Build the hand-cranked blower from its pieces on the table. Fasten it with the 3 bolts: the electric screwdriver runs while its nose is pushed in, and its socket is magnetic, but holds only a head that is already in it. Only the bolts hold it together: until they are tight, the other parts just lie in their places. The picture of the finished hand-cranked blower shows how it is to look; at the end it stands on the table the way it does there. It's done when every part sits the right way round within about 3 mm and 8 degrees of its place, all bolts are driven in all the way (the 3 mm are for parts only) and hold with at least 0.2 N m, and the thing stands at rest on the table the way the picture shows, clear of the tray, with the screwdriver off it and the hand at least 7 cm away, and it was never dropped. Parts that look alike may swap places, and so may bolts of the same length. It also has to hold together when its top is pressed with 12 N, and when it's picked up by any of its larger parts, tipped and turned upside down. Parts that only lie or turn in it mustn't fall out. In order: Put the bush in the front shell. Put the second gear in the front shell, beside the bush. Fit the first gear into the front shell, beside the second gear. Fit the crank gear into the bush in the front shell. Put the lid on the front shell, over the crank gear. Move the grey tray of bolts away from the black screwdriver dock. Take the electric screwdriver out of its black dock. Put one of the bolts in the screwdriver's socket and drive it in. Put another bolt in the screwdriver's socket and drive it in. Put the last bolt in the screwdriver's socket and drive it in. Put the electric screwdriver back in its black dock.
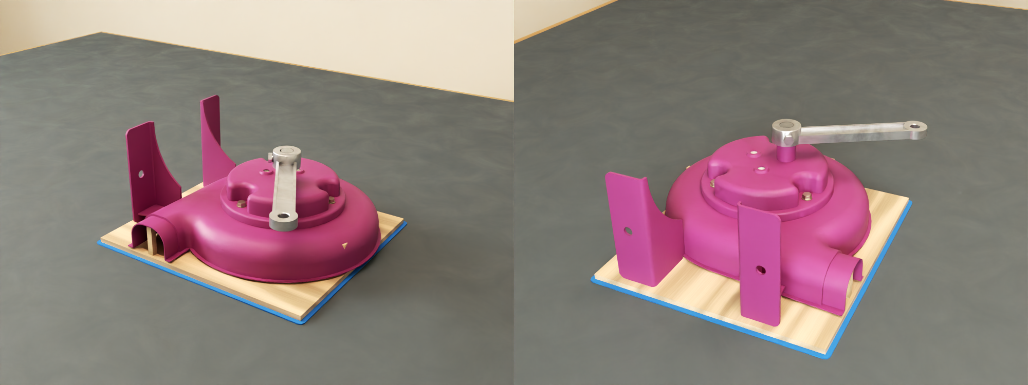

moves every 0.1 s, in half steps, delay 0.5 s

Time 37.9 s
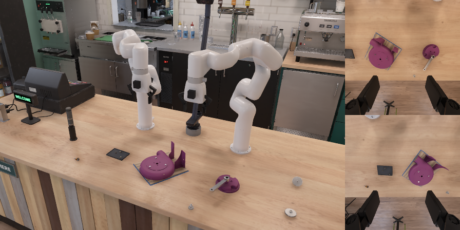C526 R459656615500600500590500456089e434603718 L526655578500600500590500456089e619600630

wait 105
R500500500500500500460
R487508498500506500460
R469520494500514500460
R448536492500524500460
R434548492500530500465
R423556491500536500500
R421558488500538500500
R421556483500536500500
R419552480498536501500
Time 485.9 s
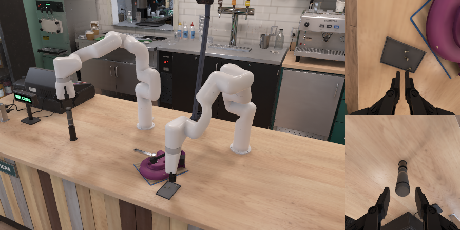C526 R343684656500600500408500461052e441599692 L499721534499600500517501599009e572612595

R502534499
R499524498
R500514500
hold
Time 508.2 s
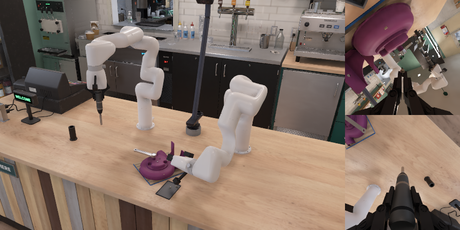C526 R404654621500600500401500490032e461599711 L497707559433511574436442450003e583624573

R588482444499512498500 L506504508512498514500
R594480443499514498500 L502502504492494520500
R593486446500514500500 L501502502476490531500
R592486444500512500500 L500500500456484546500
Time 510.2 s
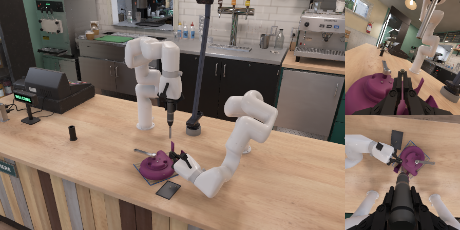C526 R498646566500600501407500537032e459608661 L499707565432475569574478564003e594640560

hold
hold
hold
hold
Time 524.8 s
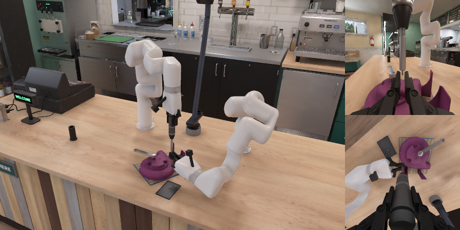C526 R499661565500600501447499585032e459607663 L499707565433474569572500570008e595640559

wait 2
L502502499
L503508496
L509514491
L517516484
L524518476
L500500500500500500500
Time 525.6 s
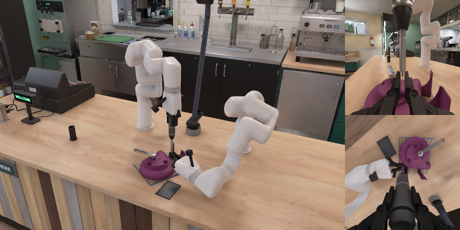C526 R499661565500600501447499585032e460607663 L499707565433474569572500570008e595640559

hold
hold
hold
hold
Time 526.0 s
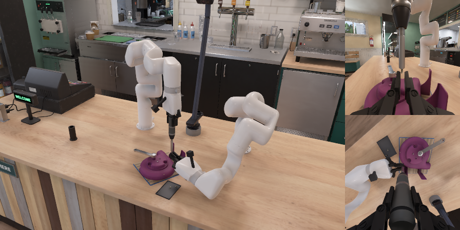C526 R499661565500600501447499585032e459607663 L500708564433474570572500569008e595642559

hold
hold
hold
hold
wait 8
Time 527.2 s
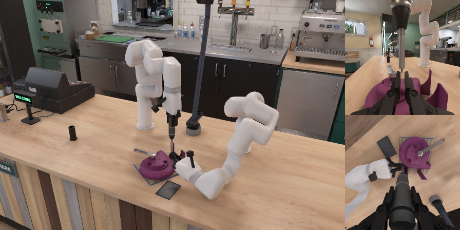C526 R499661565500600501447499585032e459607663 L500708564433474570572500569008e595642559

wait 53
L505500497
L513498491
L517498482
L519496476
L520494478
L524494476
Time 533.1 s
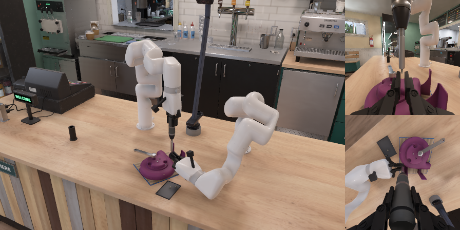C526 R499661565500600501447499585032e459607663 L500708564433474570572500569008e595642559

L517494484
hold
hold
hold
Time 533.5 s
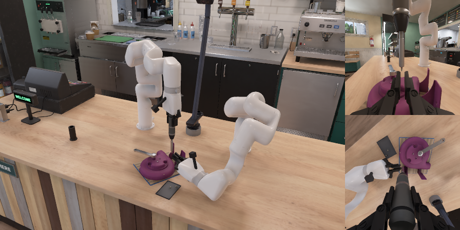C526 R499661565500600501447499585032e459607663 L504708560433474570572500569008e597642559

hold
hold
hold
hold
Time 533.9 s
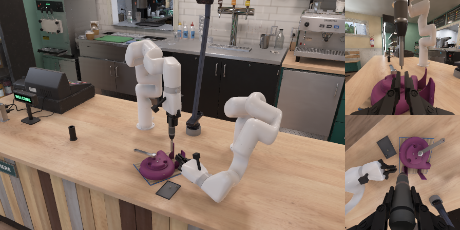C526 R499661565500600501447499585032e459607663 L507707557433474570572500569008e598642558

hold
hold
hold
hold
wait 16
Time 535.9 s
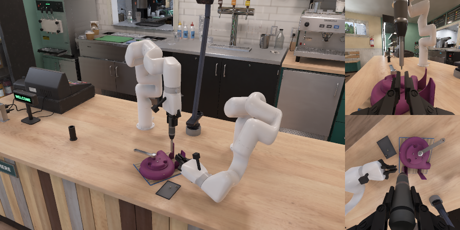C526 R499661565500600501447499585032e460607663 L507707558433474570572500569008e598642558

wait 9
R498498501 L500500500500500500505
R484504504 L499502498496498500500
R463510506 L497504495487496500500
R435516505 L494504492477496499500
R415520502499500498500 L493506490469494496497
R402524503 L491506491466494496500
R402526507 L492508489464494496500
R429530506 L492506489462496497500
R462536505498500501500 L492508489462496497500
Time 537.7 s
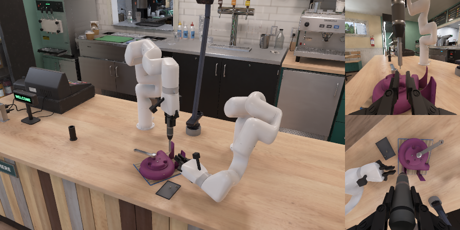C526 R493663566500600501447499585032e458605667 L506707557432478570571505570013e598639560

R487542505 L492508489464496496500
R496538500 L491510491464498496500
R497526499 L492508489461500496500
L493508490461502496500
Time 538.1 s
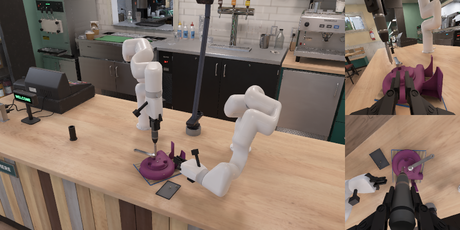C526 R473669567501600500447500585032e454603672 L504709554429498570568522570010e597631565

L492506489461504496500
L490508490463504495500
L492508489463504495500
L493508488463506495500
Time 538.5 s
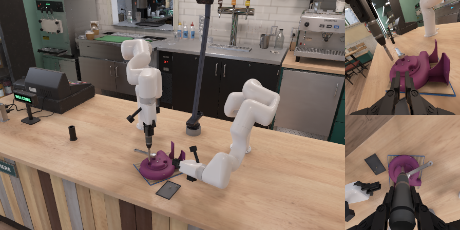C526 R470678567501600500447500585032e454603672 L502711552428518567568539563010e595624570

L493508490465508494500e501482520
L494508489465508494500e515488510
L495508487464508492500e516490509
L493508488464510492500e508490511
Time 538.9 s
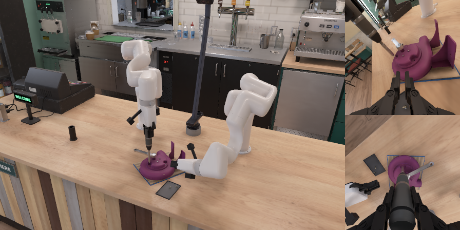C526 R470678567501600500447500585032e454602672 L501713549430539560570553548010e593618576

L492506489466512491500
L495508487468512490500e491488516
L493506490466514491500
L494506489467514488500
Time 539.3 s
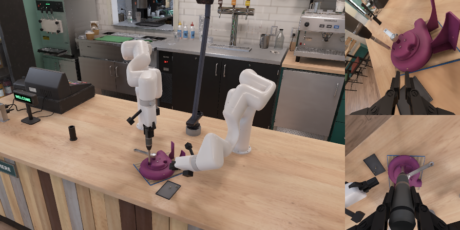C526 R470678567501600500447500585032e454602672 L500715547436556552575560528010e595615579

L493506488468514487500
L494506485468516487500
L493506488468516487500
L491506487470516486500
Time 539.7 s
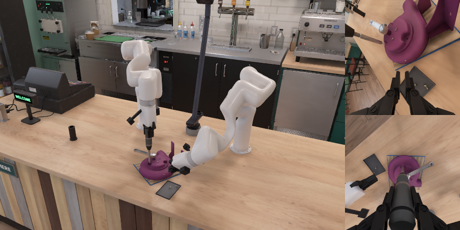C526 R470678567501600500447500585032e454602672 L498716544444572541580559506010e593613583

L493508488472518486500
L493506488472518486500
L492504489471518484500
L493506490473518483500
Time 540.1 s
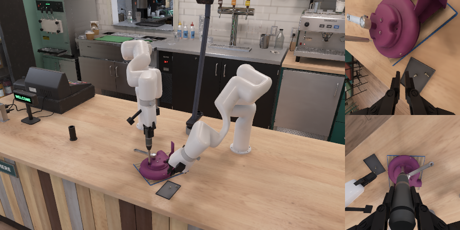C526 R470678567501600500447500585032e454602672 L497718541455585528584550482010e589611586

L495506487472520481500
L497508486474520480500
L493506488476518481500
L494510489478518480500
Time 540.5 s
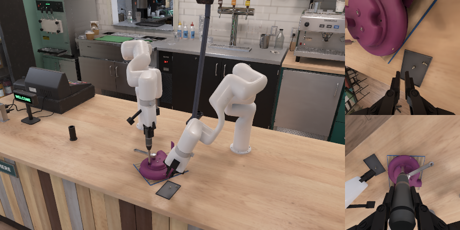C526 R470678567501600500447500585032e454602672 L495719539467593514585536462010e584610589

L496520493484514483500
L496534497490508490500
L501542497494504494500
L497540499
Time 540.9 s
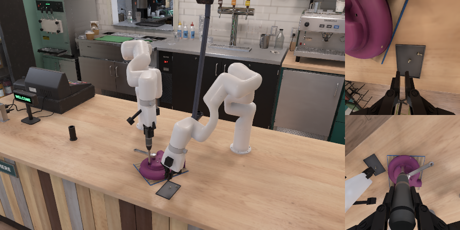C526 R470678567501600500447500585032e454602672 L494720536481598499581515444010e579611591

L496526500
hold
hold
hold
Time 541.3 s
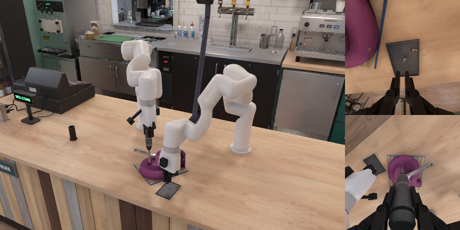C526 R470678567501600500447500585032e454602672 L493726534491599490577500436010e574614590

L500500500
hold
hold
hold
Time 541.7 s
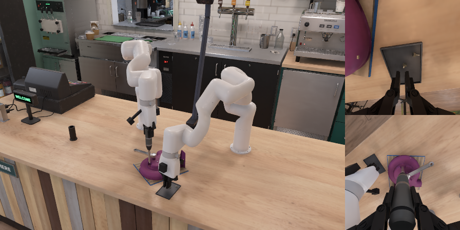C526 R470678567501600500447500585032e454602672 L492731534491599489577500436010e573615589

hold
hold
hold
hold
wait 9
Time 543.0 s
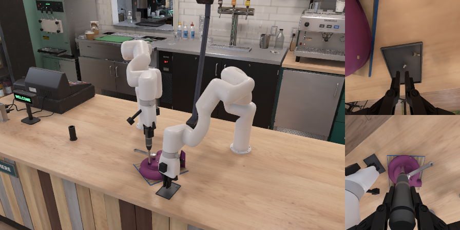C526 R470678567501600500447500585032e454602672 L492731534491599489576500436010e573615589

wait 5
R500502500
R500510500
R500518500
R500520500
R502516499
hold
hold
R500496500
R500498500
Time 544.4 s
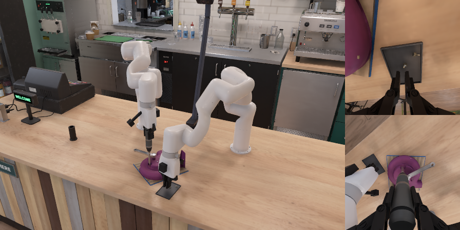C526 R470682567501600500447500585032e454603672 L492731534491599489576500436010e573615589

hold
hold
hold
hold
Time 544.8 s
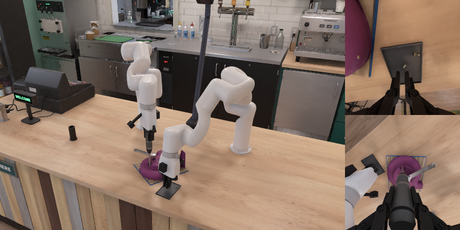C526 R470683567501600500447500585032e454603672 L492731534491599489576500436010e573615589

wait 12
R500502500
R500506500
R500508500
R500498500
hold
hold
hold
hold
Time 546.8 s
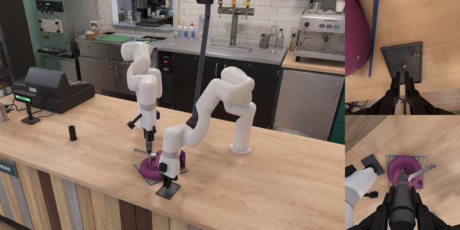C526 R470683567501600500447501585032e454603671 L492731534491599489576500436010e573615589

hold
hold
hold
R500500500
hold
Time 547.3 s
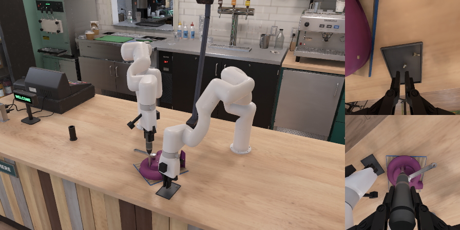C526 R470684567501600500447500585032e454603671 L492731534491599489576500436010e573615589

R500502500
R500502500
R500502500
R500502500
R500504500
R500504500
R500502500
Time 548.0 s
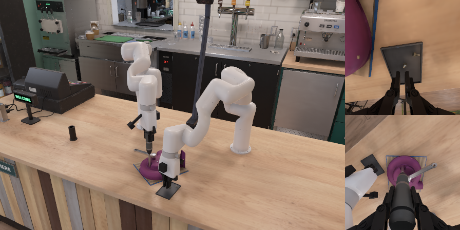C526 R470684567501600500447500585032e454603671 L492731534491599489576500436010e573615589

R500504500
hold
R500502500
hold
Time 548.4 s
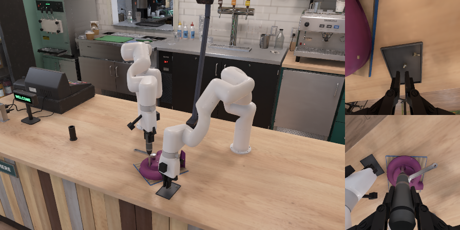C526 R470685567501600500447500585032e454603671 L492731534491599489576500436010e573615589

R498502501
hold
R499502503
R501502502
R503500501
R504500498
R503500496
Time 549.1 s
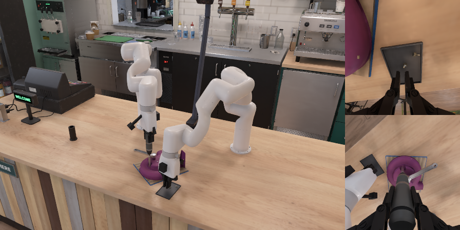C526 R470685567501600500447500585032e454603671 L492731534491599489576500436010e573615589

R502500495
hold
R499500498
R497500499
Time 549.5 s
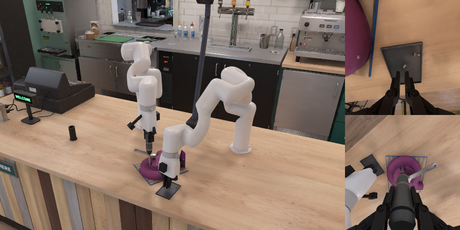C526 R470685567500600500447500585032e454603671 L492731534491599489576500436010e573615589

R496500500
R496500500
R496498500
R496500502
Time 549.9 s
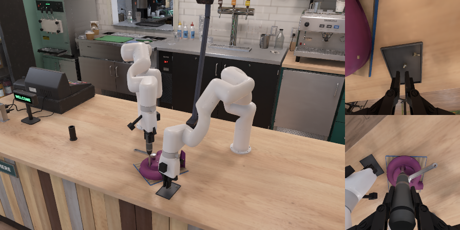C526 R470685567500600501447499585032e454603670 L492731534491599489576500436010e573615589

hold
R499500503
R502500504
hold
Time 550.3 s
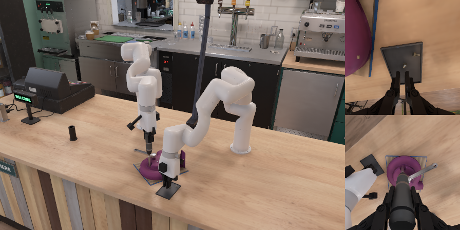C526 R470685567501600500447500585032e453603671 L492731534491599489576500436010e573615589

R503500501
R504502503
R505502502
R506502499
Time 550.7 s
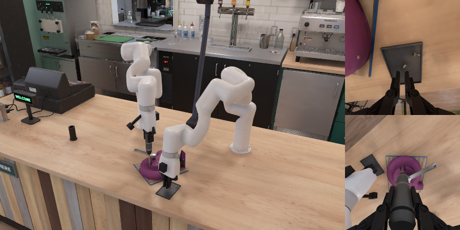C526 R470685567501600499447501585032e454603672 L492731534491599489576500436010e573615589

hold
hold
R504500498
R504500495
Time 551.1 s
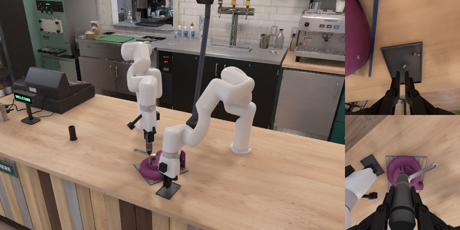C526 R470685567500600499447501585032e454603672 L492731534491599489576500436010e573615589

R503500496
R501500497
R500500496
R497500495
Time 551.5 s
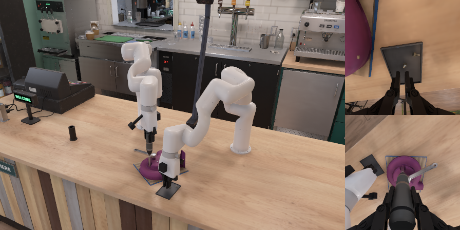C526 R471685567499600500447500585032e454603671 L492731534491599489576500436010e573615589

hold
R495498496
hold
R496498497
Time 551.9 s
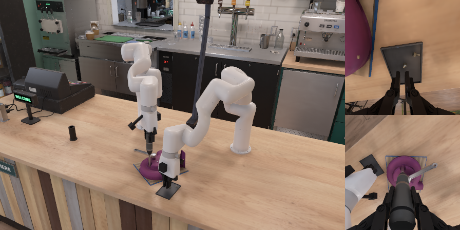C526 R471685567499600501447499585032e454603670 L492731534491599489576500436010e573615589

R495498498
hold
R496500500
R494500501
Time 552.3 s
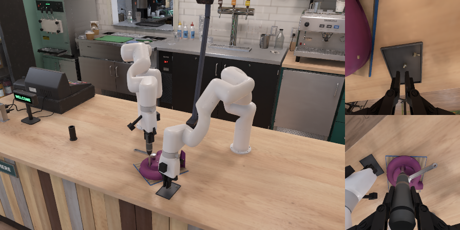C526 R470685566501600502447499585032e453604670 L492731534491599489576500436010e573615589

R496500502
R496500502
R496500505
R497500504
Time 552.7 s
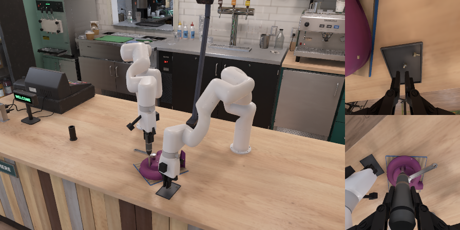C526 R470685566501600501447500585032e453603670 L492731534491599489576500436010e573615589

R499502503
R499502503
R500502504
R502502504
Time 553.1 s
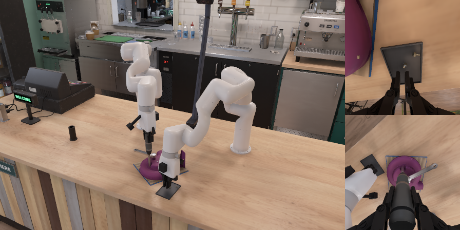C526 R469685567502600500447501585032e453603671 L492731534491599489576500436010e573615589

R504502503
R504502503
R505502504
R504502503
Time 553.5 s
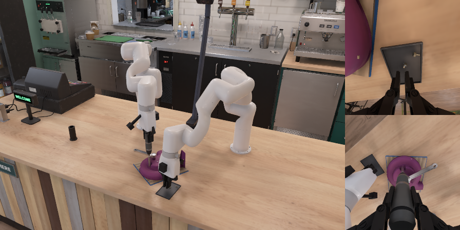C526 R469685567502600499447502585032e454603672 L492731534491599489576500436010e573615589

R505502502
R504502500
R504500500
R506500499
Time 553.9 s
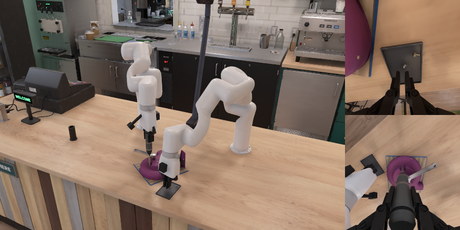C526 R470685568501600499447502585032e454602673 L492731534491599489576500436010e573615589

hold
R504502498
R504500495
hold
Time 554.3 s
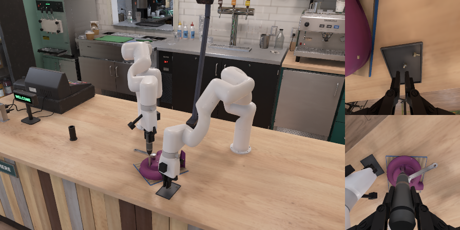C526 R470685567500600499447501585032e454603672 L492731534491599489576500436010e573615589

R503500496
R503500496
R502500495
R500500496
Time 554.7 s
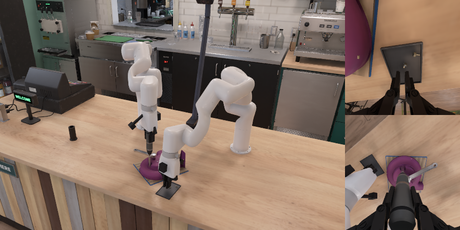C526 R471685567499600500447500585032e454603671 L492731534491599489576500436010e573615589

R500498496
R499498494
R497498495
hold
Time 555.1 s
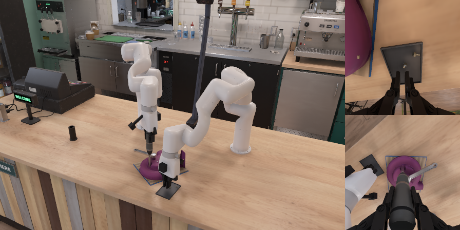C526 R471685567499600501447499585032e454603670 L492731534491599489576500436010e573615589

R495498496
hold
R496498497
R495498498
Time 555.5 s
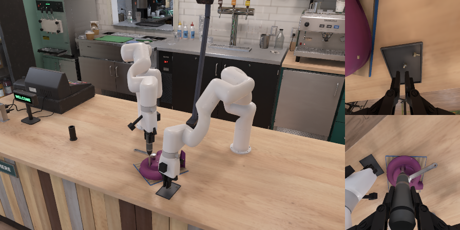C526 R470685566500600502447498585032e454604669 L492731534491599489576500436010e573615589

R493498499
hold
R496498500
R494498501
